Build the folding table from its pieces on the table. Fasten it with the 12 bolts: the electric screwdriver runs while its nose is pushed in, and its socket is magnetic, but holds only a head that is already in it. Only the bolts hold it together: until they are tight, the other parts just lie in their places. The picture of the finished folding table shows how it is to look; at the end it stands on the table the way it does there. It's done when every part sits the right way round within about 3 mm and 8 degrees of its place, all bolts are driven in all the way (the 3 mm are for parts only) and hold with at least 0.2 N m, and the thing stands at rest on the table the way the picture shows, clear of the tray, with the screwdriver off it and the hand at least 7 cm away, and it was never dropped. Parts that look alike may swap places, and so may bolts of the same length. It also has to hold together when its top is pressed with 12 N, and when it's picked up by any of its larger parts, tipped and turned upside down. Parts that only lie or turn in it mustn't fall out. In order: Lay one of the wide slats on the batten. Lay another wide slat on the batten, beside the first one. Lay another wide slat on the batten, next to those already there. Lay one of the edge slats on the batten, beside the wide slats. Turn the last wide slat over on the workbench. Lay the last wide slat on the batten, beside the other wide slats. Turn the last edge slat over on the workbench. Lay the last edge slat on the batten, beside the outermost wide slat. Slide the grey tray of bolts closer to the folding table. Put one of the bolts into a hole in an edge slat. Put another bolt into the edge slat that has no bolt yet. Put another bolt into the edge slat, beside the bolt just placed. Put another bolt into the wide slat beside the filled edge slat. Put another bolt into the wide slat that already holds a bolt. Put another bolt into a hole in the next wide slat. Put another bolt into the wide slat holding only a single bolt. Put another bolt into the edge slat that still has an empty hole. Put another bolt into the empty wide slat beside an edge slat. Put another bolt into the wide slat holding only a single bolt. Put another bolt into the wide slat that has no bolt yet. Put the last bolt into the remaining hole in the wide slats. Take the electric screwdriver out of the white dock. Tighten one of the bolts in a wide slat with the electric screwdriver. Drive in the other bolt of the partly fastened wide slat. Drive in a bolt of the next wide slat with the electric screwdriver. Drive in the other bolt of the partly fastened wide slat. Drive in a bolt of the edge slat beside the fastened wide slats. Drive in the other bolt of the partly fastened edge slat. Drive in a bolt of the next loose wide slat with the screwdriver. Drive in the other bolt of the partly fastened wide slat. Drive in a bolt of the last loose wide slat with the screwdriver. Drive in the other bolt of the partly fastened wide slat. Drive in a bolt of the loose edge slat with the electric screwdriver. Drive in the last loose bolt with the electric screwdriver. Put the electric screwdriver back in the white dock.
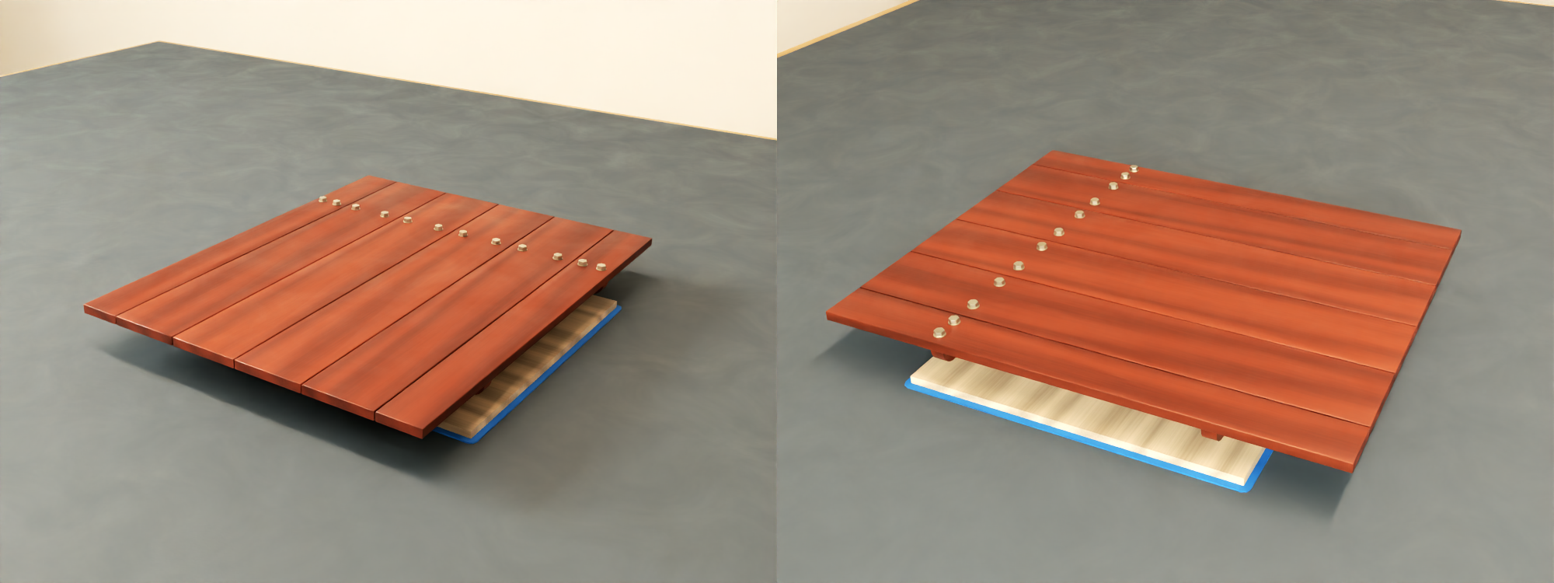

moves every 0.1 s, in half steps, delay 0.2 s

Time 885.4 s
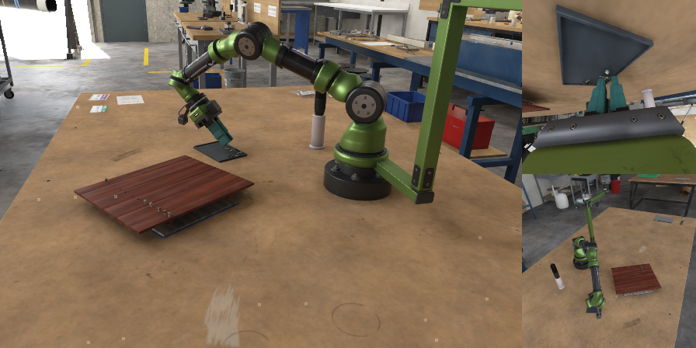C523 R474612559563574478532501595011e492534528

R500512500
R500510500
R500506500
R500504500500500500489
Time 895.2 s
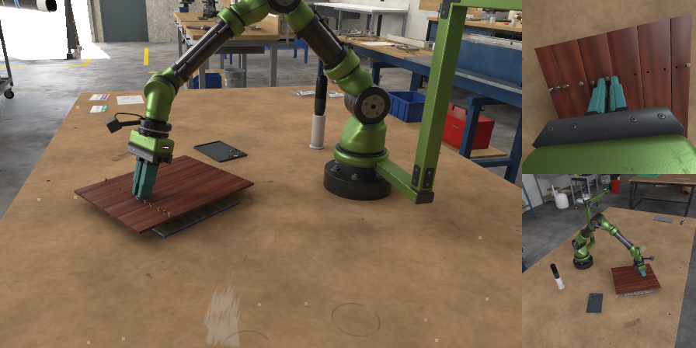C523 R433608460479595477426500567010e506507493

R501484502
R505482506
R508484506
R508488506
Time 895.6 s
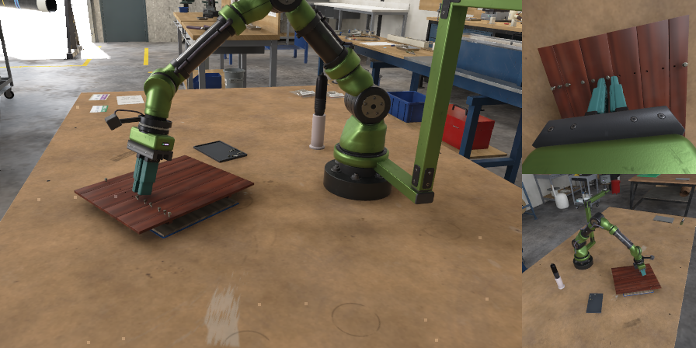C523 R434606461479595477426500567010e506506493

R505492506
hold
hold
R500500500
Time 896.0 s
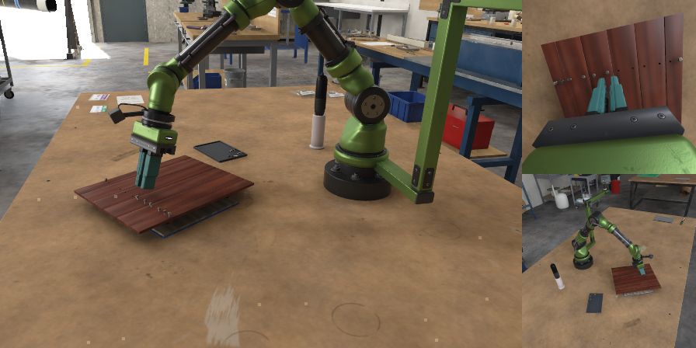C523 R435603462479595477426500567010e509504494

hold
hold
hold
hold
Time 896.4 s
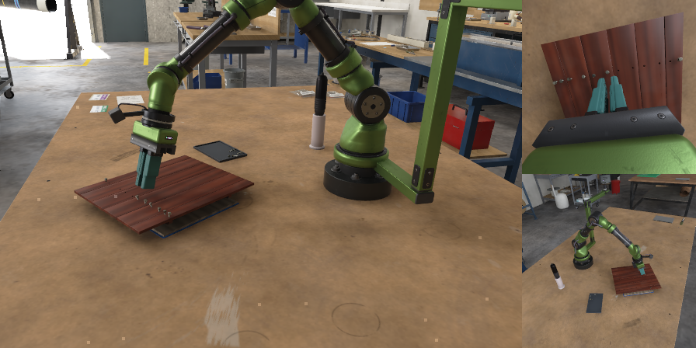C523 R435603462479595477426500567010e509504494

hold
hold
hold
hold
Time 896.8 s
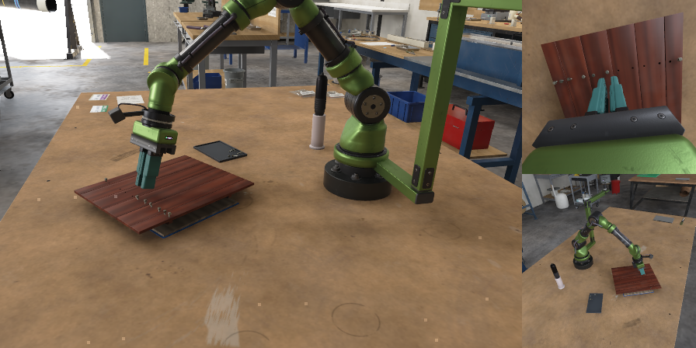C523 R435603462479595477426500567010e509504494

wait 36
R501500502
R510494518502506499500
R520488540503516497500
R531492566503524495500
R537498583505530493503e531476521
R541502594505534493500
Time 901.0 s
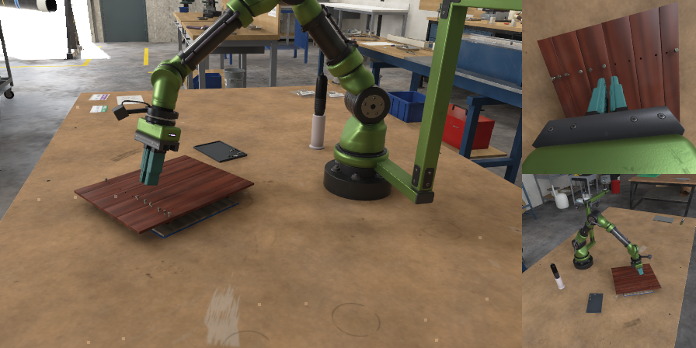C523 R437602466479596479430500571010e511502495

R542506595506536492500
R547506598505536491500
R554504601505538491495
R556504599504540489500
